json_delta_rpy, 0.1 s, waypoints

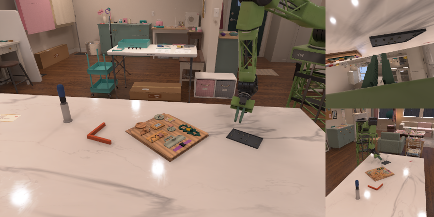R 839 23 52, 74 43 -52, -52 85 -4, 11. Base. Camera 1653 574 593, -49 -74 -45, -83 55 0

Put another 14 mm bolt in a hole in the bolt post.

{"arm": {"position": {"x": -22.8, "y": 11.7, "z": -12.9}, "rotation": {"roll": 1.2, "pitch": 2.5, "yaw": -7.3}}, "base": {"forward": -0.2, "left": 0.1, "turn_left": 0.0}}
